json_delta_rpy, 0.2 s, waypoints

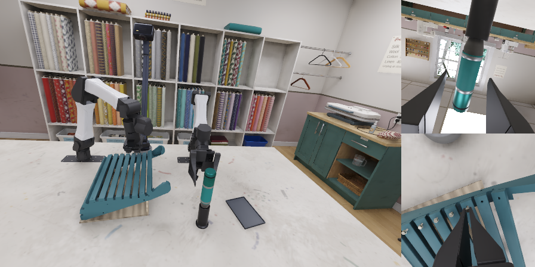R 167 1 115, -15 10 -98, 7 99 9, 6. L 464 274 144, 98 -6 -16, 6 100 -1, 62. Camera 990 135 556, -91 18 -37, 15 98 11

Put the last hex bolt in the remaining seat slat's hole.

{"right": {"position": {"x": 0.0, "y": 0.0, "z": -6.0}, "rotation": {"roll": -1.0, "pitch": 0.7, "yaw": 0.0}, "grip": 0.00}, "left": {"position": {"x": 0.3, "y": 0.1, "z": 0.3}, "rotation": {"roll": -0.2, "pitch": 0.1, "yaw": 0.1}}}
